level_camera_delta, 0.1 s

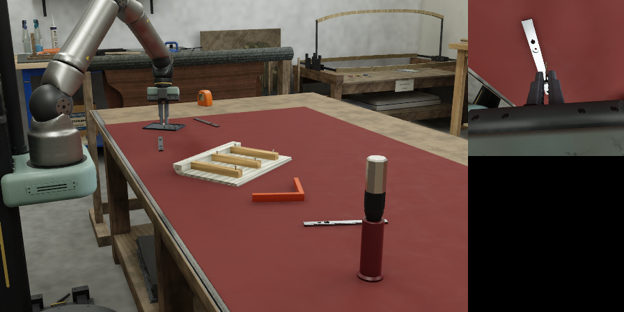R -258 418 1924, 0 96 -27, 100 0 3, 6. Base. Camera 496, 0 28 96, 100 2 0

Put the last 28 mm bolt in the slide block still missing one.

R520497451484493499494 B500500500
